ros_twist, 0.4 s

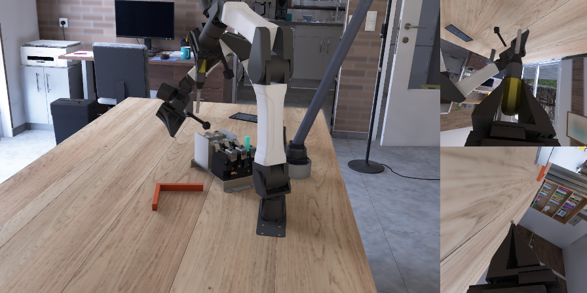R 427 -163 807, 19 91 -37, -49 41 77, 1. L 306 -50 1063, 41 -64 -64, 83 56 -3, 30. Camera 65 1336 1302, 12 -94 -33, -99 -14 3

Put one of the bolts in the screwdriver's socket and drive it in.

right_twist: {linear: {x: -0.093, y: 0.148, z: 0.020}, angular: {x: 0.36, y: 0.21, z: 0.42}}
right_gripper: {position: 0.000}
left_twist: {linear: {x: 0.000, y: 0.000, z: 0.000}, angular: {x: 0.00, y: 0.00, z: 0.00}}
left_gripper: {position: 0.020}
